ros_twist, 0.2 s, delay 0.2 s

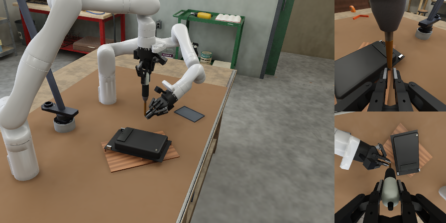R 391 95 310, 0 0 -100, -14 -99 0, 30. L 407 117 117, -54 -66 -52, -77 64 0, 11. Camera 830 -972 829, -25 82 -51, 94 33 6

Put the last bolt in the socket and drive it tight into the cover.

right_twist: {linear: {x: 0.000, y: 0.001, z: 0.011}, angular: {x: 0.00, y: 0.00, z: 0.00}}
right_gripper: {position: 0.021}
left_twist: {linear: {x: 0.020, y: 0.027, z: 0.020}, angular: {x: 0.00, y: 0.00, z: 0.00}}
left_gripper: {position: 0.011}
